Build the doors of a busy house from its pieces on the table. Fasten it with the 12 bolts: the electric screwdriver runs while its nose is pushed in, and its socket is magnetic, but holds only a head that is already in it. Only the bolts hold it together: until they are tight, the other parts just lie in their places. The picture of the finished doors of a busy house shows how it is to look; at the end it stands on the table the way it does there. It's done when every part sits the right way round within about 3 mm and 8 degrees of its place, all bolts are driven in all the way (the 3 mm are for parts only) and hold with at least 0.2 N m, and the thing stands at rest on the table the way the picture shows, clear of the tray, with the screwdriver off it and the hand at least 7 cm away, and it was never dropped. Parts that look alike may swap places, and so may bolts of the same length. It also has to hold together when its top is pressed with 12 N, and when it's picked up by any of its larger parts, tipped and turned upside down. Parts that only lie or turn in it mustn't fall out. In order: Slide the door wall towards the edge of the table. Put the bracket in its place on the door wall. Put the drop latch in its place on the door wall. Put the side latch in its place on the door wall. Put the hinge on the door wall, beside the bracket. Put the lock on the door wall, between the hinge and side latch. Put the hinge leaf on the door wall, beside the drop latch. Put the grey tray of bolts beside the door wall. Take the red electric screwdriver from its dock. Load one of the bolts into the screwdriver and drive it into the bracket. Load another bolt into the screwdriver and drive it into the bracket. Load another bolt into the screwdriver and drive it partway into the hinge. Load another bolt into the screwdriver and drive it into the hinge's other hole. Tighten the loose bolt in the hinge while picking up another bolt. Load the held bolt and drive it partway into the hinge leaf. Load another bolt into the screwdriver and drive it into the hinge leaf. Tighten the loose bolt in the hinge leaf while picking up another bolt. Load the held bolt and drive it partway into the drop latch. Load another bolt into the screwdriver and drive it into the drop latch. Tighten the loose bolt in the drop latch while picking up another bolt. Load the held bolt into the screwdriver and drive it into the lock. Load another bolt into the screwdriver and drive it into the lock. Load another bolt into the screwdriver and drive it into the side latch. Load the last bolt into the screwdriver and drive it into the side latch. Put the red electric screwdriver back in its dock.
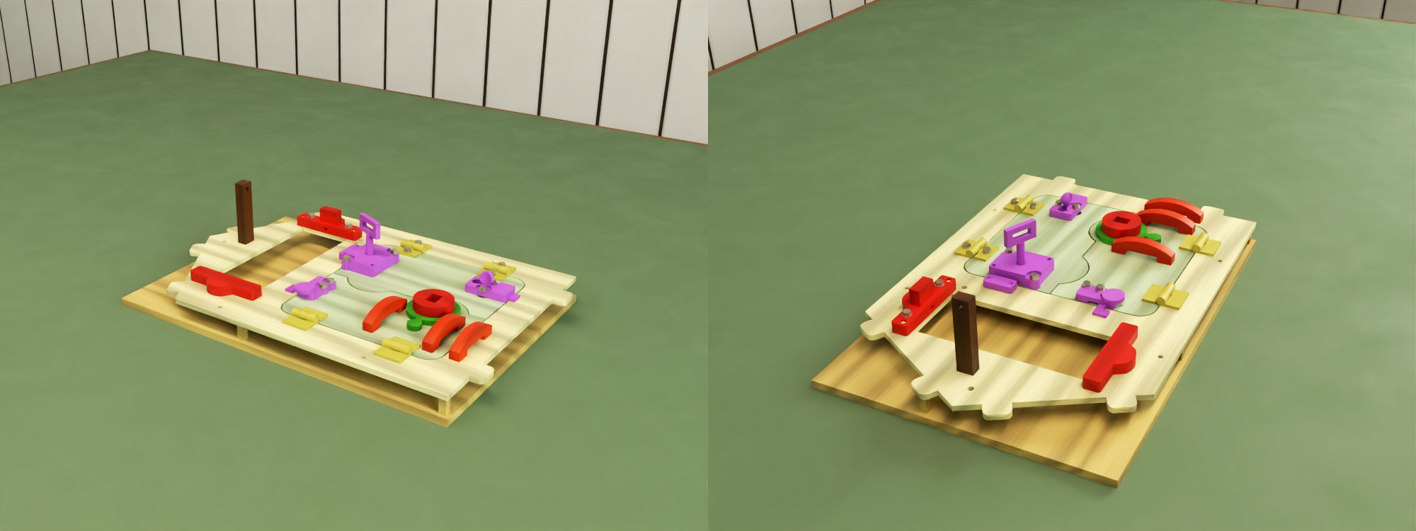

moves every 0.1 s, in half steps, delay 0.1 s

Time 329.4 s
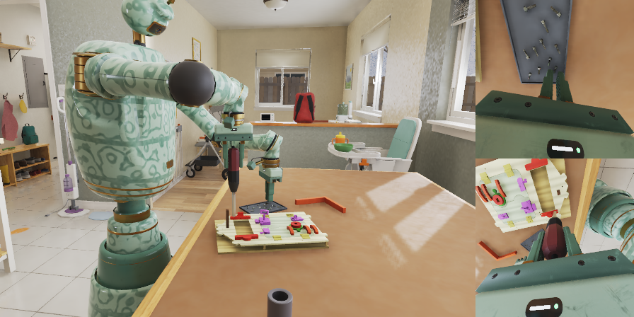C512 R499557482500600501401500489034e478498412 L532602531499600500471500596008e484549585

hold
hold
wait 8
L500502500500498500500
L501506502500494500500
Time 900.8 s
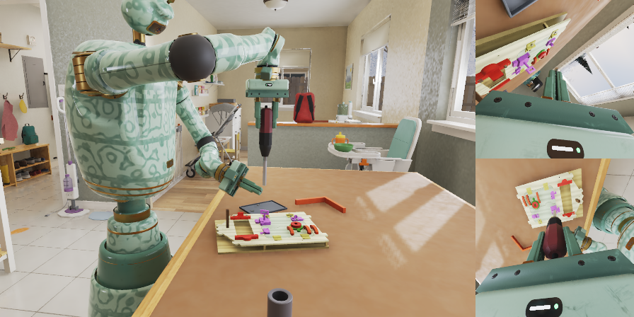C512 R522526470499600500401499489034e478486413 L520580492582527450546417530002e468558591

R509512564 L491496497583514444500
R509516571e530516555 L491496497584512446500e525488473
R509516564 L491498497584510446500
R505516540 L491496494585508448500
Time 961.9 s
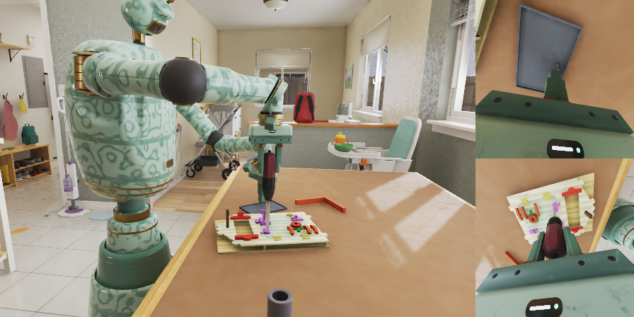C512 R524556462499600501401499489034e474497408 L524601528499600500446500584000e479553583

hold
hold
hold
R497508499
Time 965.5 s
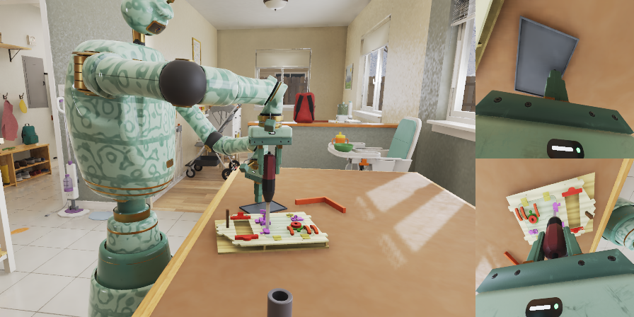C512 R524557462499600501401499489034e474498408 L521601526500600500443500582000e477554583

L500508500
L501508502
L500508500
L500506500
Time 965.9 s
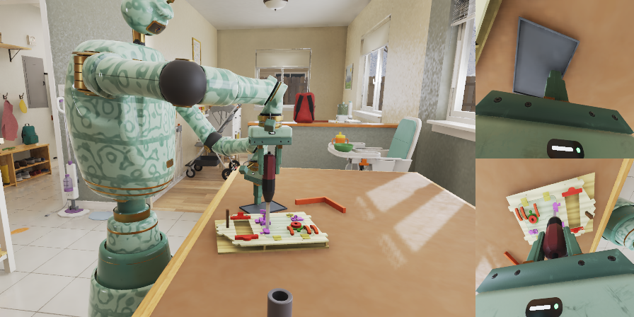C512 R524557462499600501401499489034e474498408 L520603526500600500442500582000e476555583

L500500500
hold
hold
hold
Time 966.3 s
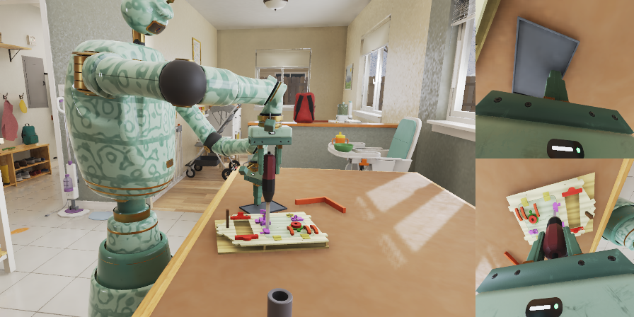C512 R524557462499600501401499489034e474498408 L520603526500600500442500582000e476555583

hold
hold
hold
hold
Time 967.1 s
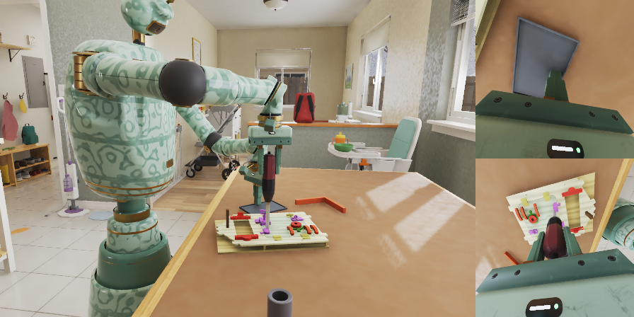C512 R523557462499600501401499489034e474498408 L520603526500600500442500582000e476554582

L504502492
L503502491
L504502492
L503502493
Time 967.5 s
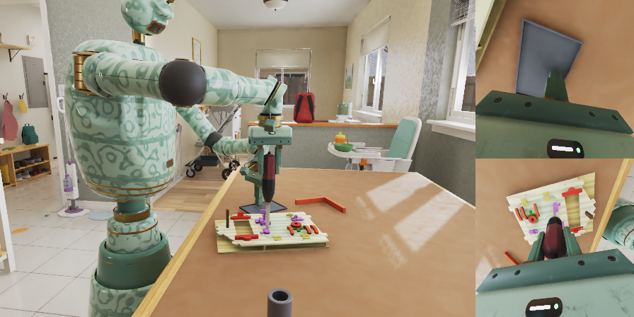C512 R523557462499600501401499489034e474498408 L521603524500600500442500582000e477554581

hold
L500498500
L500494500500500500514
L506488508500500500511
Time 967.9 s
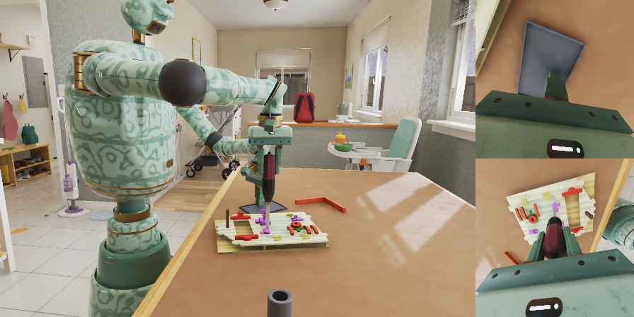C512 R524557462499600501401499489034e474498408 L522603523500600500442500582000e478554580

L513486520
L514490522
hold
hold
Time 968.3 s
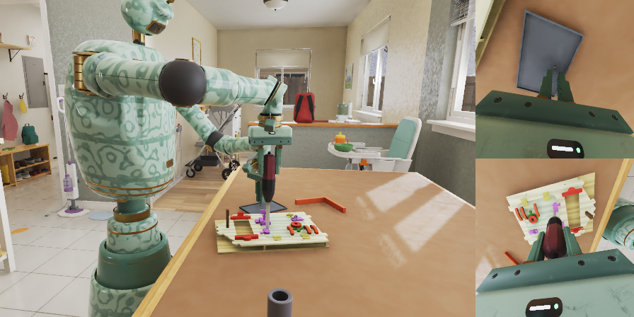C512 R524557462499600501401499489034e474498408 L524601526500600500442500582011e478553582

hold
hold
hold
hold
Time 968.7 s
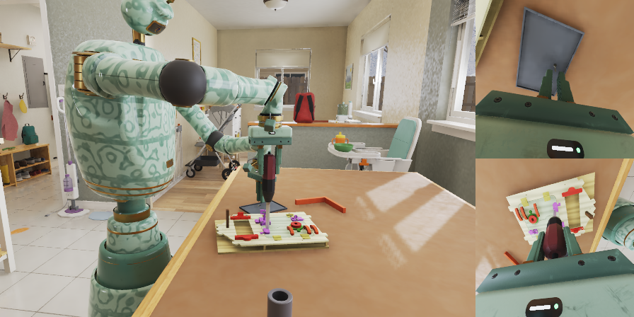C512 R524557462499600501401499489034e474498408 L524601527500600500442500582011e479553582

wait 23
L499504498
L499508498
L499510498
L500510500
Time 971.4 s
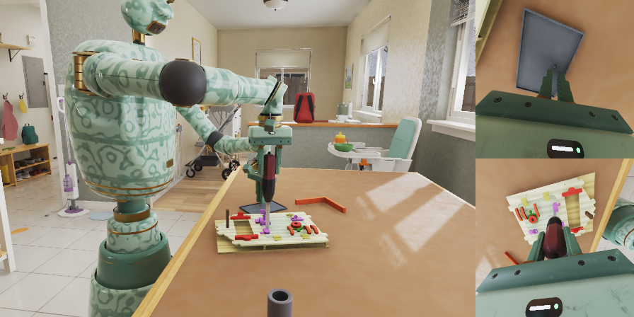C512 R524557462499600501401499489034e474498408 L524602526500600500442500582011e478553582

L500510500
L500510500
L501508497
L501508497
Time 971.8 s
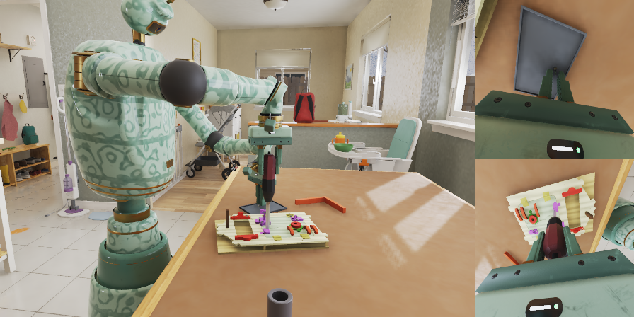C512 R524557462499600501401499489034e474498408 L524604526500600500442500582011e478554582

L500508500
hold
L500500500
hold
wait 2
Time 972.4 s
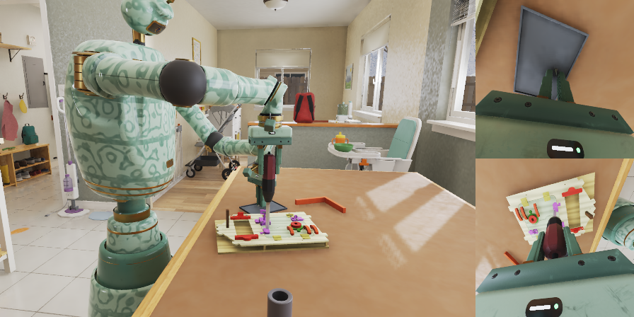C512 R524557462499600501401499489034e474498408 L524605526500600500442500582011e478554581

hold
hold
L500500500500500500489
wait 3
L499500503
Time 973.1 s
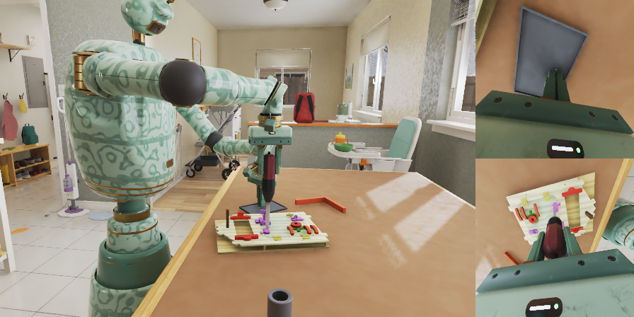C512 R524557462499600501401499489034e474498408 L524605526500600500442500582002e478554581

hold
L500500500
L501496497
L501488497
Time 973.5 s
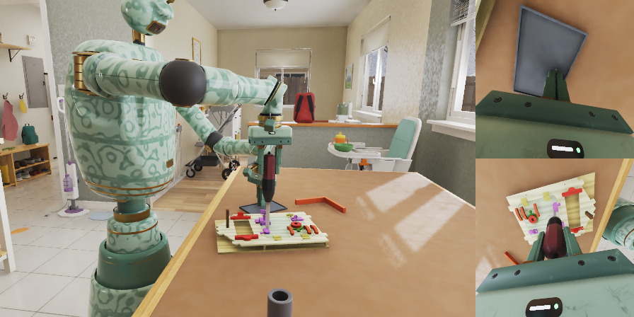C512 R524557462499600501401499489034e474498408 L524605526500600500442500582002e478554582

L500474500
L498464501
L500466500
L500474500
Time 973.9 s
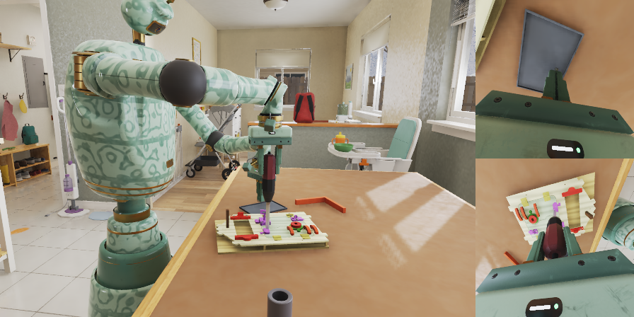C512 R524557462499600501401499489034e474498408 L524599526500600500442500582002e478553582

hold
L500496500
hold
hold
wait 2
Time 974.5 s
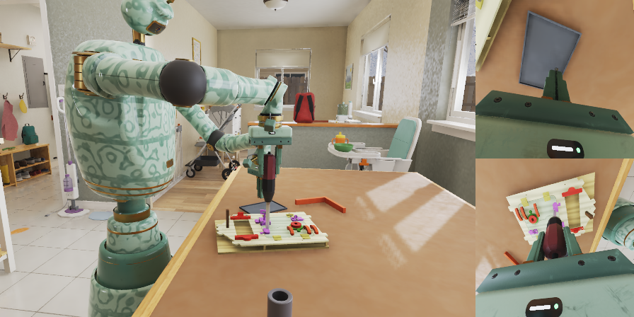C512 R524557462499600501401499489034e474498408 L524597526500600500442500582002e480552582

hold
hold
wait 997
L501494494500504500500
L504486488499512498500
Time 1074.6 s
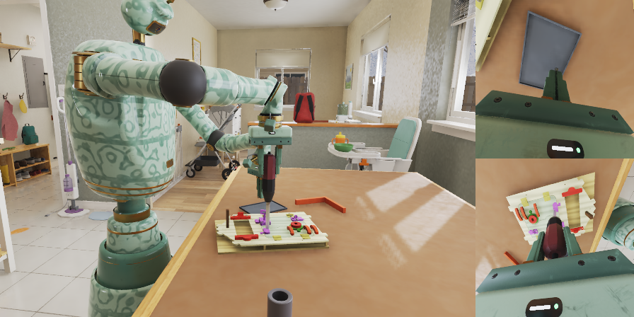C512 R524557462499600501401499489034e474498408 L524597526500600500442500582002e480552582

L504482478497530495500
L504484471496556491500
L505490465496580486500
L507496467496592483500
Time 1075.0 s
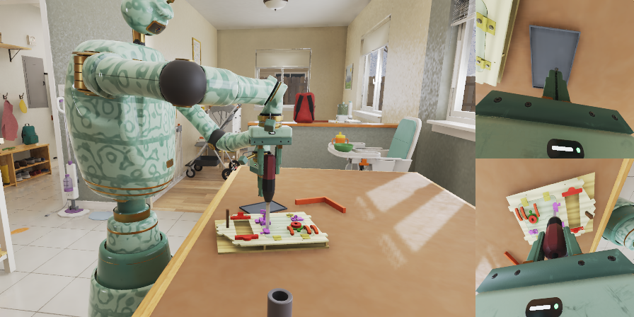C512 R524557462499600501401499489034e474498408 L525594521504600497469504595002e481551581

L507498467498596479500
L507496467500598478500
L507496467502598474500
L508498468505596472500
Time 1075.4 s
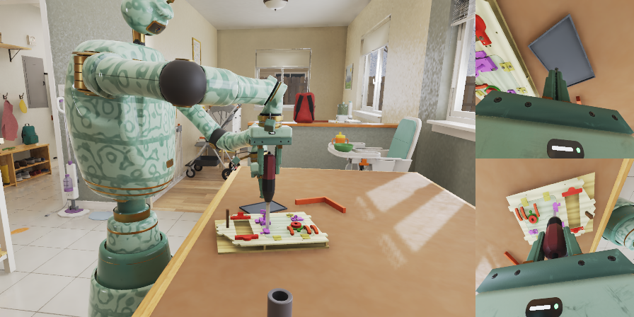C512 R524557462499600501401499489034e474498408 L526593514514598490537504593002e482550581

L508498468509596470500
L507498467511594466500
L505496468513594465500
L505496468516592463500
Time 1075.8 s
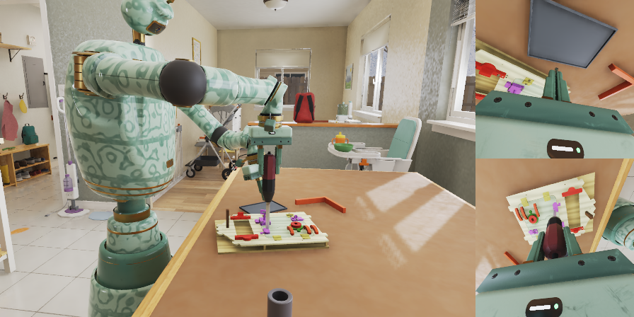C512 R524557462499600501401499489034e474498408 L527593507527595482586485548002e484548583

L509496470519590461500
L508498468521588459500
L506496469524588457500
L504496471528586455500
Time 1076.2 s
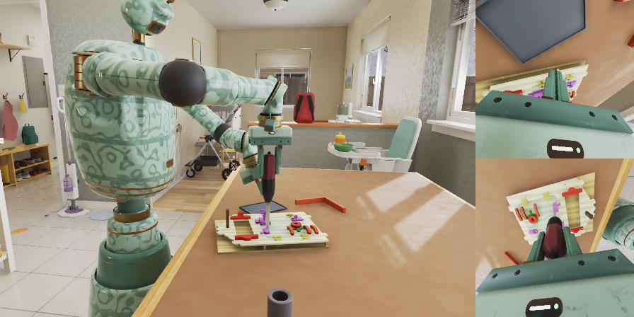C512 R524557462499600501401499489034e474498408 L529592499540587472585453477002e488544585

L505496472529584454500
L504496471530580451500
L504496471533578449500
L504494471535576448500
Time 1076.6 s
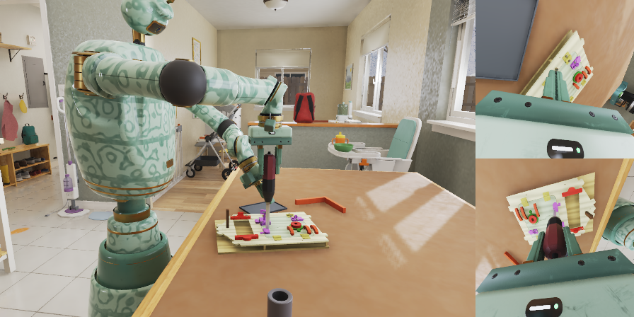C512 R524557462499600501401499489034e474498408 L529592494550579465544442431002e491541585

L505494472536574447500
L505494472540572444500
L506496469541570443500e527464479
L506496469542566441500
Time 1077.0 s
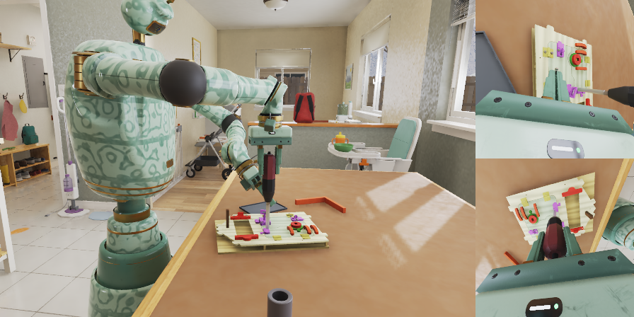C512 R524557462499600501401499489034e474498408 L530591488558568456480460411002e496535583

L507500471536558447500
L513506472530544458500
L521516474520528472500
L528524474
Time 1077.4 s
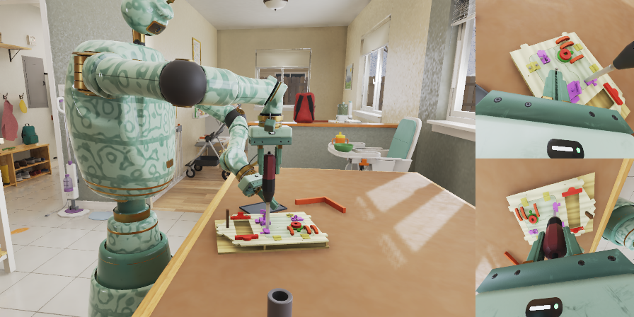C512 R524557462499600501401499489034e474498408 L533592482563559449439496421002e500529577

L526526478
L519522485500500500500
L508520494
L504518499
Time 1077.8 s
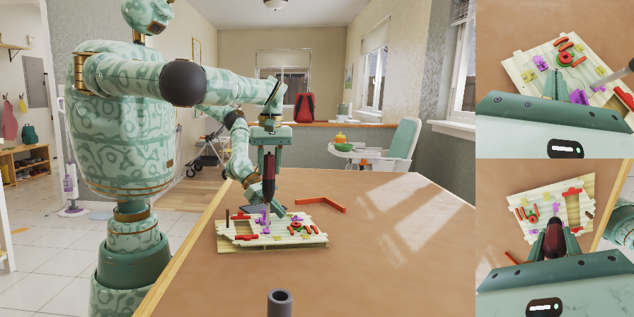C512 R524557462499600501401499489034e474498408 L538597478563557448437500422002e499530570

L500514500
L500510500
hold
L498512501
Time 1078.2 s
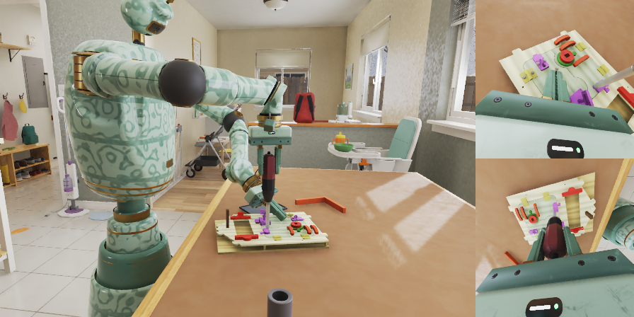C512 R523557462500600501401500489034e474498408 L538598478564556448437500422002e498531570

R500510500
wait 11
R499506498
R499502498
R501494497
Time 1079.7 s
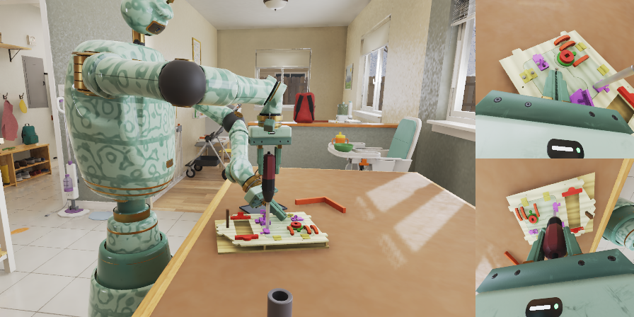C512 R523557462500600501401500489034e474498408 L538598478564556448437500422002e498532570

R499484498
R499470498
R499448498
R500430500 L498508501
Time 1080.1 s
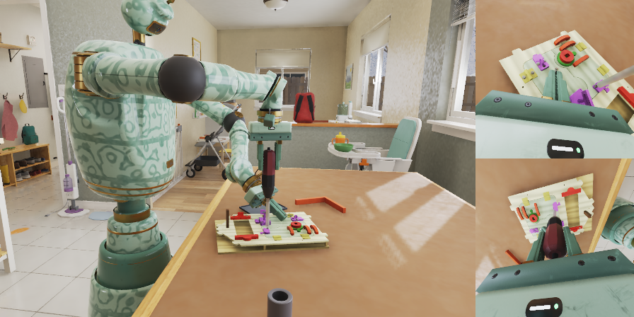C512 R523553462499600501401499489034e474496407 L538598478564556448437500422002e498532570

R502418499 L498500501
R502418499 L495488503
R500428500 L490472507
R501450504 L478456514
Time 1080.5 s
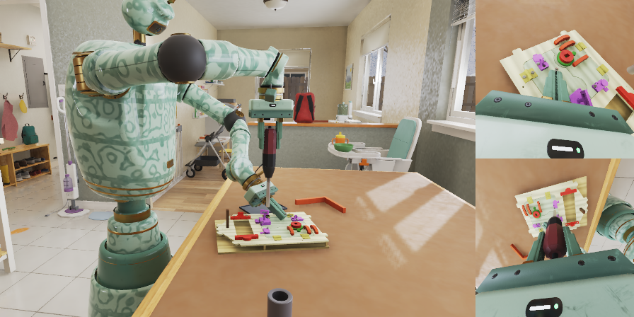C512 R523537461499600501401499489034e474487407 L537597479563558448437500422002e499531570

R501472509 L468450524
R500488524 L460450527496496493500e503492537
R500488546 L455450526493488486500
R499486570 L450458522486478471500
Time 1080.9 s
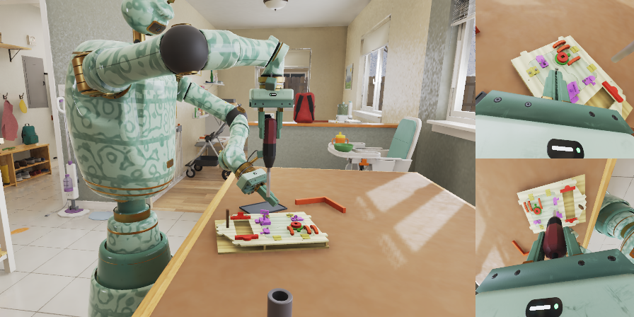C512 R524532464499600501401499489034e475482409 L531587483566555448438500421002e501528577

R500482589 L450468519478470460500
R499486588 L452476518473466453500
R499494573 L456480517472466451500
R498502547 L471484510477472458500
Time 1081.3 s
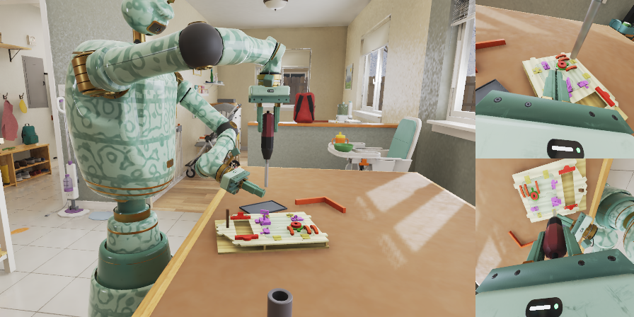C512 R524530481499600500401499489034e481479420 L521581487586528458456502410002e491542578

R500506524 L489490502484480470500
R500506507 L508496497492490484500
L516500494
L512500497
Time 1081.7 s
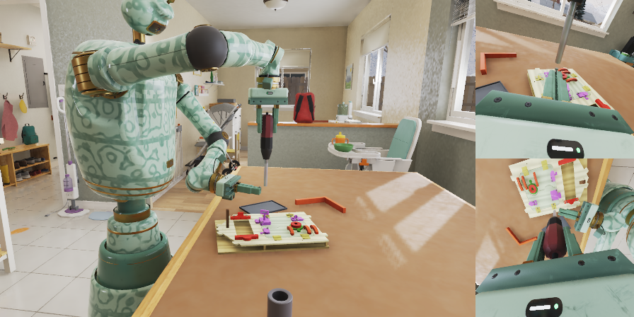C512 R524531486499600501401499489034e484479425 L520579488594507467467500406002e481551573

hold
R498496501
hold
L500500500
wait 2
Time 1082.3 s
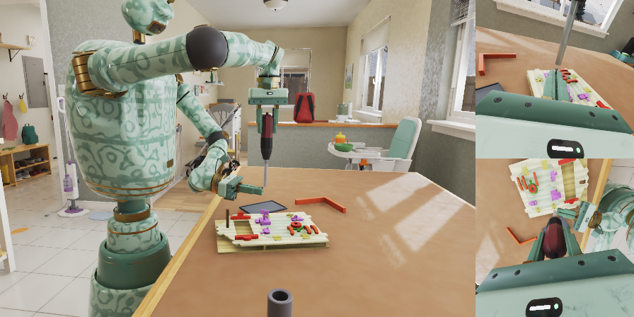C512 R524531486499600501401499489034e484480425 L521579487594507467467500406002e482551573

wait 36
L503500498
L509500496
L511498495
L511498495
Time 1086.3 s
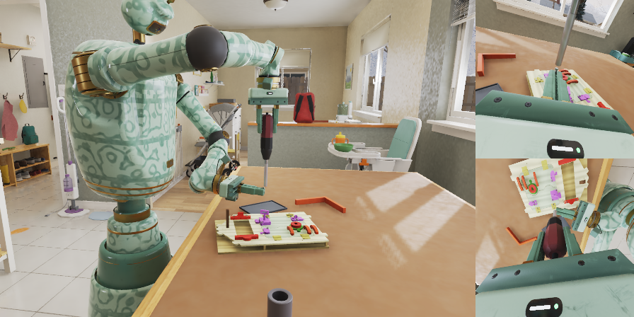C512 R524531486499600501401499489034e484480425 L523579487594507467467500406002e482550572

L505496497
L502494499
L497492499
L497492499
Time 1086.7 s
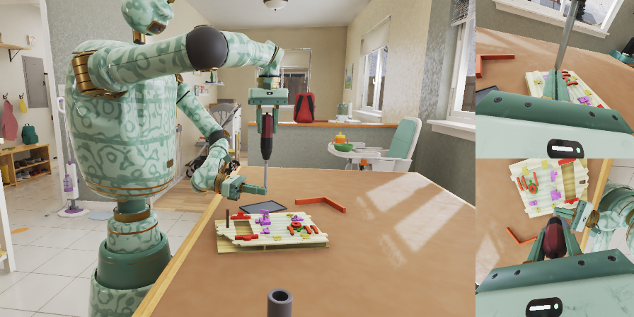C512 R524531486499600501401499489034e484480425 L524578486594508467467500406002e483550572

L497490499
L496490501
R498498501500500500500 L496488501
L497486499
